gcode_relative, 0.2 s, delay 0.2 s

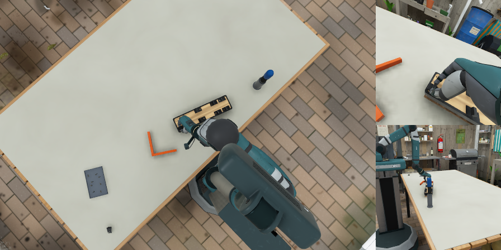R -6 442 63, -31 10 -95, 32 95 0, 5, tips 15 31 124, 16 59 126, 7 44 64. Base. Camera -79 325 1386, 8 8 -99, 72 -70 1

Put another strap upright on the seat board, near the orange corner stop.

G91 G1 X2.8 Y4.2 Z7.6 A1.2 B0.4 C-0.9 S0.0
M100 (thumb) 1.0 0.3 0.4
